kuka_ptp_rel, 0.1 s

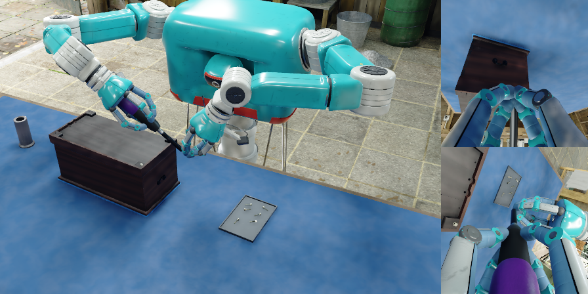R joints 92 44 -66 78 132 -69 -22, 502 -20 267, -19 71 -67, 38 69 62, 22, tips 0 -18 122, 18 0 122, 0 17 123, -18 0 122. L joints 89 56 -71 107 -80 60 131, 476 76 189, 14 -50 -86, 51 78 -37, 0, tips 0 6 124, 6 0 124, 0 -5 123, -5 0 123. Torso joints 353. Base. Camera 1286 546 837, -75 -36 -56, -43 90 0

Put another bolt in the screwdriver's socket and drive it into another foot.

R: PTP_REL {A1 0.69, A2 0.02, A3 -1.19, A4 -0.60, A5 1.11, A6 0.09, A7 7.38}
R: GRIP(7.5)
L: PTP_REL {A1 -0.04, A2 -0.09, A3 0.03, A4 -0.34, A5 0.17, A6 0.08, A7 -0.30}
